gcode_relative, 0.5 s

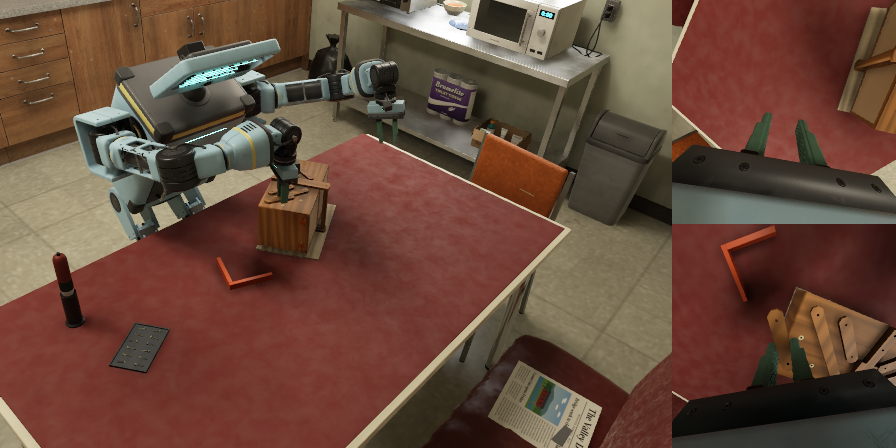R 463 51 221, 0 0 -100, -91 41 -1, 18. L 532 451 305, 24 0 -97, -85 -48 -22, 34. Base. Camera 1471 -956 1174, -50 63 -59, 74 67 8

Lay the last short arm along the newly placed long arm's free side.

T1 G91 G1 X-10.7 Y56.2 Z-18.8 A0.2 B-0.1 C8.2 S0.0
